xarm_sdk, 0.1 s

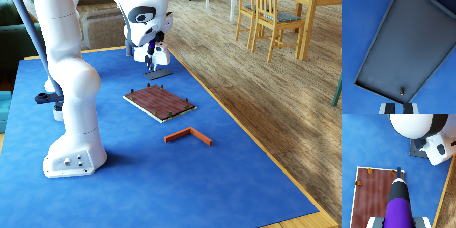R 420 42 285, -1 51 -86, 89 39 22, 31. L 476 293 54, 0 0 -100, 75 -66 0, 9. Camera 60 -1442 758, 25 84 -49, 96 -29 -2
right.set_servo_cartesian([420.3, 42.1, 285.1, 165.4, -27.2, 120.6])
right.set_gripper_position(334)
left.set_servo_cartesian([476.1, 293.4, 54.1, -180.0, 0.1, 48.9])
left.set_gripper_position(91)

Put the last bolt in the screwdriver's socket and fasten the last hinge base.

right.set_servo_cartesian([420.3, 42.0, 286.0, 165.3, -27.4, 120.6])
right.set_gripper_position(4)
left.set_servo_cartesian([475.9, 292.5, 50.1, -180.0, 0.1, 57.9])
left.set_gripper_position(99)
